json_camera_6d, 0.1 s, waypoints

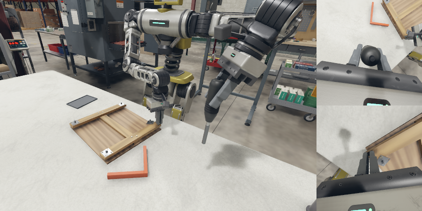R 4 74 768, -3 87 49, -88 20 -42, 5. L 136 -17 410, -46 78 44, 0 -49 87, 36. Base. Camera 481, 4 -87 -48
{"right": {"position": [0.004, 0.074, 0.768], "rotation": [0.465, 0.444, -0.766, -0.885, 0.203, -0.420], "gripper": 0.005}, "left": {"position": [0.136, -0.017, 0.410], "rotation": [-0.889, -0.401, -0.220, 0.005, -0.488, 0.873], "gripper": 0.036}, "base": [0.000, 0.000, 0.000]}

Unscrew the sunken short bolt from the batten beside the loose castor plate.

{"right": {"position": [0.005, 0.074, 0.768], "rotation": [0.473, 0.439, -0.764, -0.880, 0.206, -0.427], "gripper": 0.004}, "left": {"position": [0.136, -0.018, 0.409], "rotation": [-0.888, -0.407, -0.212, 0.013, -0.485, 0.875], "gripper": 0.026}, "base": [-0.001, 0.000, 0.000]}
